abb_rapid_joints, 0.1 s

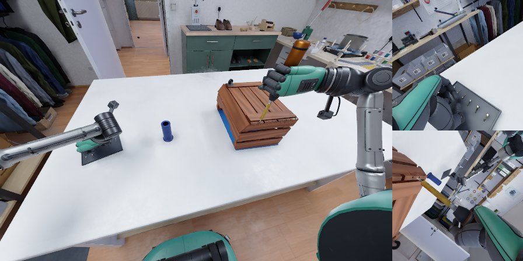R joints 13 40 34 118 106 -76 -132, 498 -322 1063, 96 26 -11, -28 95 -14, 0, tips 34 64 102, 20 39 67, 5 37 67, -9 34 62, -22 32 59. L joints 82 44 -92 97 37 -103 141, 561 273 783, 24 8 -97, -14 -98 -12, 1, tips 17 -35 107, 18 -59 108, 7 -44 74, -10 -40 66, -21 -39 59. Torso joints 198. Base. Head -14 37. Camera 162 -21 1243, 65 -19 -74, -23 -97 4
T_ROB_R: MoveAbsJ [12.6,40.3,33.8,117.8,106.1,-75.7,-131.5], vmax, fine, tool0;
T_ROB_R: g_MoveTo 0.0;
T_ROB_R: Set_thumb [34.5,64.5,102.2];
T_ROB_R: Set_index [19.8,38.8,66.5];
T_ROB_R: Set_middle [5.0,37.3,66.7];
T_ROB_R: Set_ring [-9.2,33.7,62.0];
T_ROB_R: Set_little [-22.1,32.0,59.3];
T_ROB_L: MoveAbsJ [82.2,43.7,-92.3,97.1,36.8,-102.8,141.1], vmax, fine, tool0;
T_ROB_L: g_MoveTo 1.1;
T_ROB_L: Set_thumb [17.3,-35.3,106.8];
T_ROB_L: Set_index [18.2,-59.1,108.4];
T_ROB_L: Set_middle [6.6,-43.8,74.3];
T_ROB_L: Set_ring [-9.7,-40.3,65.8];
T_ROB_L: Set_little [-21.4,-39.4,59.3];
Set_torso [197.7];
Set_base [0.0,0.0,0.0];
Set_head [-13.7,37.4];

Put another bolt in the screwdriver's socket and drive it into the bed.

T_ROB_R: MoveAbsJ [12.8,40.6,33.4,117.2,106.1,-75.8,-131.6], vmax, fine, tool0;
T_ROB_R: Set_thumb [34.1,64.9,102.2];
T_ROB_R: Set_index [20.9,46.6,56.6];
T_ROB_R: Set_middle [5.0,47.3,59.7];
T_ROB_R: Set_ring [-10.7,43.5,54.3];
T_ROB_R: Set_little [-21.9,39.0,49.2];
T_ROB_L: Set_index [18.1,-58.9,108.3];
T_ROB_L: Set_middle [5.7,-44.1,73.7];
T_ROB_L: Set_ring [-9.7,-40.1,65.2];
T_ROB_L: Set_little [-21.3,-39.4,59.4];
Set_base [0.0,0.1,0.0];
